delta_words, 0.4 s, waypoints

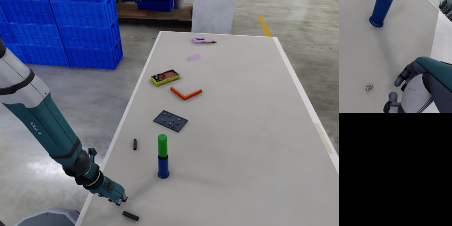R -209 766 408, -26 96 10, 94 27 -21, 7, tips 18 31 106, 18 63 108, 6 43 75. Base. Camera 1551, 0 66 75, 100 0 0

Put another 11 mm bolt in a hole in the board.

R right 1 down 1 near 4 tipnear 10 ccw 19 tipright 8 close 1t500500500i500500500m499501500
